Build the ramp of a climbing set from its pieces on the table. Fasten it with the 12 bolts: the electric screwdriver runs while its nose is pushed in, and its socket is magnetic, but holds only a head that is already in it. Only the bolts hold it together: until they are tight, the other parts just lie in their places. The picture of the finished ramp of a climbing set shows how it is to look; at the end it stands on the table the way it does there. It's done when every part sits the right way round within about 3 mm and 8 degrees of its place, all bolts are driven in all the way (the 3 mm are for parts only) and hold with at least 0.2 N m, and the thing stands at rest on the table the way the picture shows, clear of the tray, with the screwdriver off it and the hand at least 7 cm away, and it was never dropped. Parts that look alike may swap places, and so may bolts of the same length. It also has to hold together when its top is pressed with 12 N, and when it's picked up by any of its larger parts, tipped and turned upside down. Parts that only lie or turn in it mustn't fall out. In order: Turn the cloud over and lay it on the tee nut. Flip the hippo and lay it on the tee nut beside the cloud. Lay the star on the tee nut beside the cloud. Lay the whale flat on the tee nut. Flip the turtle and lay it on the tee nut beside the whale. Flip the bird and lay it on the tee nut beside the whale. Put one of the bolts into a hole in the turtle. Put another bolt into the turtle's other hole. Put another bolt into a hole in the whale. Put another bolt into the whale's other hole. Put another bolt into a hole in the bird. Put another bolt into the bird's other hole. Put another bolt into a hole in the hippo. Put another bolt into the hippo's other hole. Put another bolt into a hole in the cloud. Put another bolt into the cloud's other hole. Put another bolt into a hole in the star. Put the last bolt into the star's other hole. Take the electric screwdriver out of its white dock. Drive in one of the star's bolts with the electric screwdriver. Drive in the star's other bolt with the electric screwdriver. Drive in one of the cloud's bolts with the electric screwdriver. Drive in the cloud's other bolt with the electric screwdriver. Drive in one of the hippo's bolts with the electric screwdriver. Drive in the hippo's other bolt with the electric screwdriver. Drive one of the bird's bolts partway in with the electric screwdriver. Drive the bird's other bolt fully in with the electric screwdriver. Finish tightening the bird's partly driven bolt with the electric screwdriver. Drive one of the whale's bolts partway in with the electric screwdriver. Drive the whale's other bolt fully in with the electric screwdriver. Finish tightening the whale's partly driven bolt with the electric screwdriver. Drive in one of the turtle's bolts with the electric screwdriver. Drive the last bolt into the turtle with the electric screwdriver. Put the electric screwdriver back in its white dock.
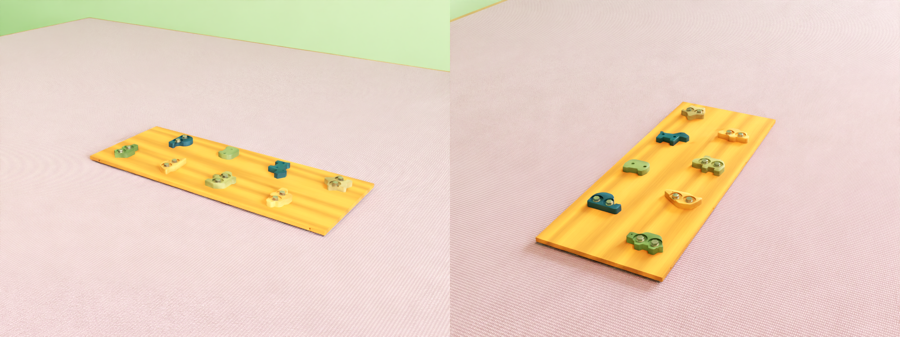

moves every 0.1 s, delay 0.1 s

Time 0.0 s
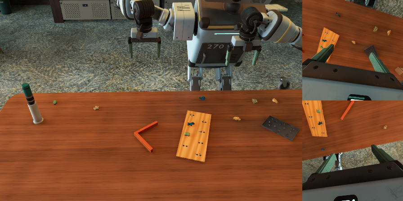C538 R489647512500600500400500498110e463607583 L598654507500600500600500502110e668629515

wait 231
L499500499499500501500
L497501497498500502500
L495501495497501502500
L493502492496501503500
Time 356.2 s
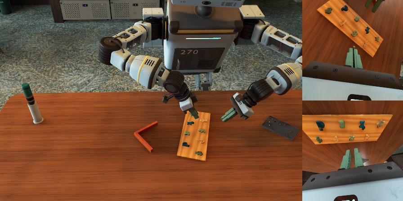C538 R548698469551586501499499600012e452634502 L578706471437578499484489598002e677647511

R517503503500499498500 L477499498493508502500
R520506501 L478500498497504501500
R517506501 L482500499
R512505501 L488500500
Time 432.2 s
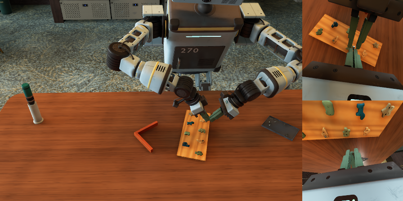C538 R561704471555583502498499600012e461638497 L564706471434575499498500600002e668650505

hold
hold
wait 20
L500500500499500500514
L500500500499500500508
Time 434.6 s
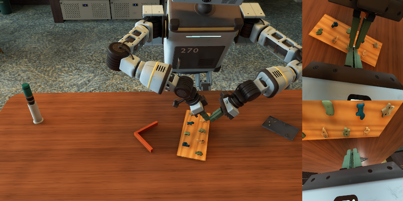C538 R561704471555583502498499600006e461638497 L564706471434575499498500600002e668650505

L500500500500500500500
hold
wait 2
R500499500
R499498500 L501499500
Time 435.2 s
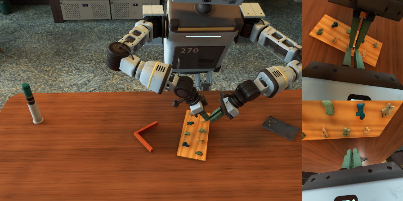C538 R561704471555583502498499600006e461638497 L564706471434575499498500600010e668650505

R497496500 L505499500
R494492500500500501500 L512499500
R491491496501502504500 L521501501502498499500
R489494490502504509500e506484497 L529502503504496496500
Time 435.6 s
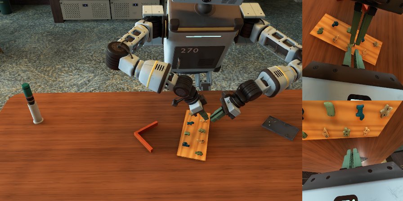C538 R559702471555584502498499600006e460637498 L567706471434575499498500600010e670650507

R487500482502506515500 L538502505507493493505e521490514
R486506475503508521500 L546502506510489491500
R486509471502509524500 L551502506511486489500
R486513471502510525500 L553506508512485487497
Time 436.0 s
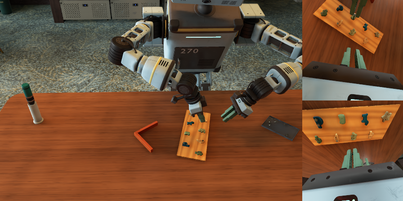C538 R554702463537593501508496600006e467629495 L582706472442581499487492599015e679646513

R488513473500510523500 L553504508511485486500e518485518
R490516479500508518500 L553503508510484486500
R493517487499505512500 L553502507509483486500
R496516494 L553502507509483486500
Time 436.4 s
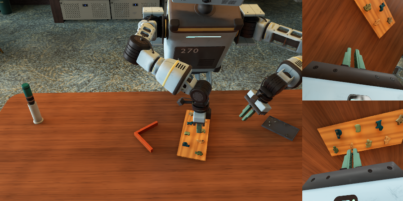C538 R548708452505600500522499598006e484627490 L606708476459591501462481590012e687641521

R499510498 L552501506508483486500
R500504500500500500500 L553502506507483486500e512491517
Re502499500 L553503506506483486500
R500500500 L553503506505482486500e510495517
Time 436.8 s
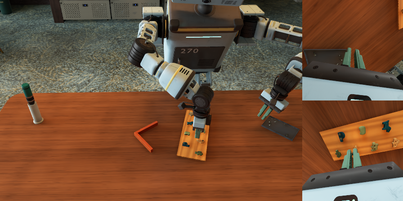C538 R547712451500600500524500597006e486630490 L629709478477597504436482574012e694637530

L552502505504482486500
L550507507504483486500
L541506503501487488500
L529514504501491491500
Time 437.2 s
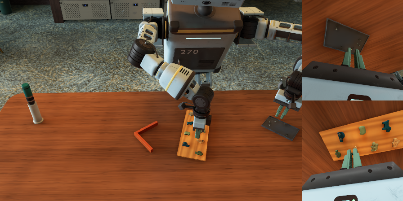C538 R548712451500600499524501597006e486630490 L652711481496600507416493553012e698636537

L517516502501494495500
L507515500
L501511500
hold
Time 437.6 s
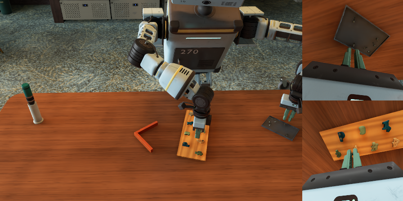C538 R547712451500600500524500597006e486630490 L660717482504600508411500545012e699638538

hold
hold
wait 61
R500501501500500499500 L499501499499499500500
R502504501499500497500 L498502496498496501500
